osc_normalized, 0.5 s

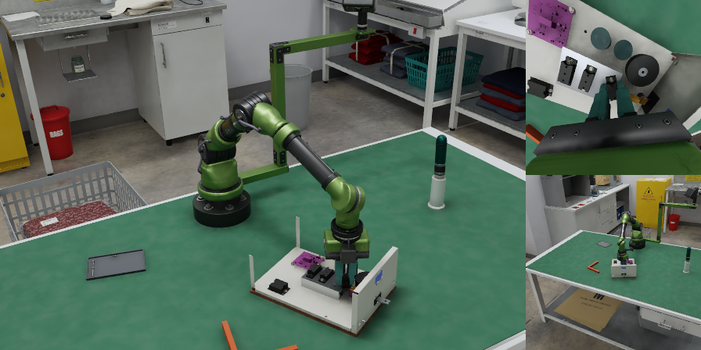R 507 84 60, -7 4 -100, 47 88 0, 17. Camera 1417 -569 905, -79 40 -46, 47 88 -4

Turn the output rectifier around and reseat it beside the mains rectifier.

[-0.001, 0.000, 0.138, 0.001, 0.000, 0.028, 0.71]
